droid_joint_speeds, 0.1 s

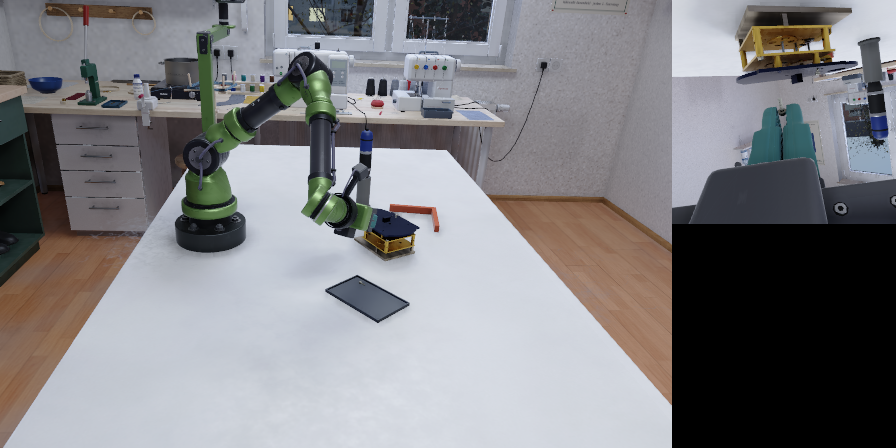R joints 10 48 -51 110 35 132 -23, 368 -147 119, 52 73 -44, -82 57 -1, 6. Camera 222 -1189 571, 7 91 -41, 100 -5 4

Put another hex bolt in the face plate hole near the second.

[0.21, 0.09, 0.70, 0.56, 0.74, 0.35, -0.54, 1.00]
